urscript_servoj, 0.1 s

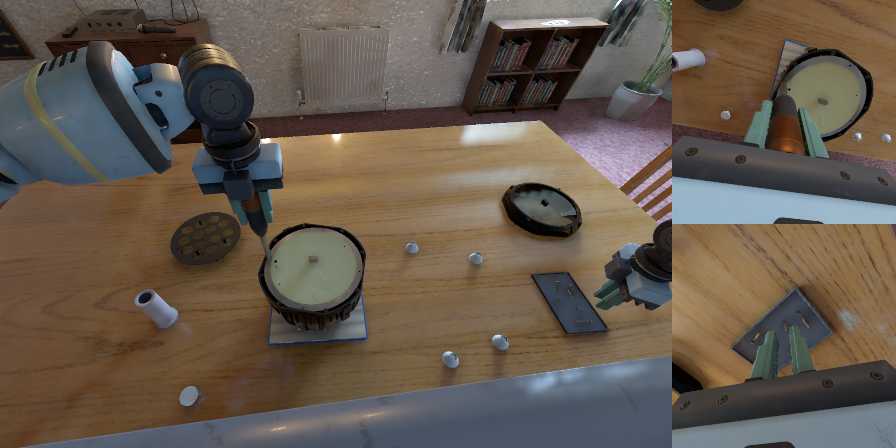R joints 96 85 -109 86 91 -59 122, 354 -607 65, 0 0 -100, -85 52 0, 16. L joints 109 24 -86 95 92 -95 71, 482 83 281, 0 0 -100, 0 -100 0, 30. Torso joints 471. Base. Camera 146 -9 628, 65 -8 -75, -12 -99 0
servoj([1.6749, 1.4883, -1.9006, 1.5035, 1.5933, -1.0342, 2.1328]) # right
rq_move(218) # right
servoj([1.9108, 0.4263, -1.4952, 1.6648, 1.5999, -1.6534, 1.2351]) # left
rq_move(185) # left
set_torso([0.471])
set_base([0.000, 0.000, 0.0000])

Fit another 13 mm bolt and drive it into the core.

servoj([1.6759, 1.4870, -1.8996, 1.5018, 1.5939, -1.0357, 2.1323]) # right
servoj([1.9030, 0.4283, -1.4999, 1.6665, 1.5920, -1.6433, 1.2337]) # left
rq_move(255) # left
